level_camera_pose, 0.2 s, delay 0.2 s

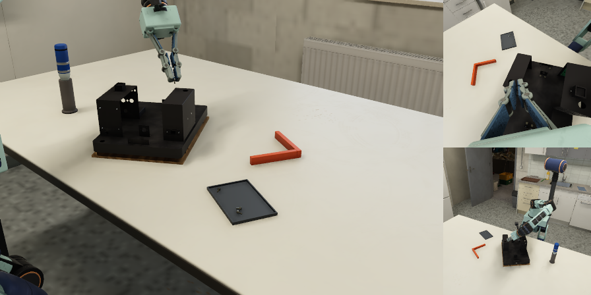R -126 339 1186, 26 75 -61, -92 0 -38, 6. Base. Camera 514, 0 42 91, 100 0 0
R469585546526575439408500462006 B500500500

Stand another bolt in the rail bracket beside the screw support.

R466585554504594467400501491000
